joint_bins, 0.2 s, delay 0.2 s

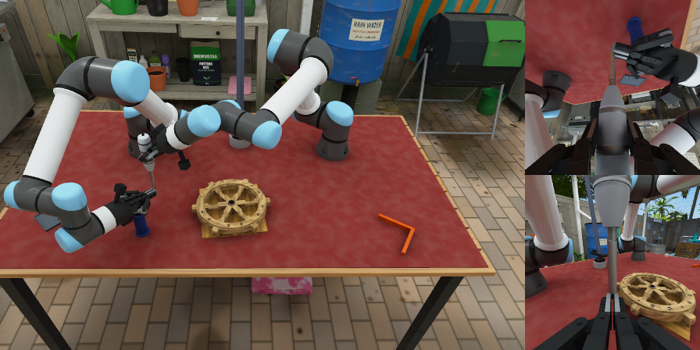R joints -14 41 82 39 64 3, 507 -291 150, -77 63 -10, 64 77 0, 2. L joints 35 34 67 112 41 -75, 492 -269 309, -33 -69 -65, 90 -43 1, 37. Camera 1388 25 1001, -76 5 -65, 3 100 4

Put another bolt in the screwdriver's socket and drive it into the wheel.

128 128 128 128 128 128 1 128 128 128 128 128 128 81
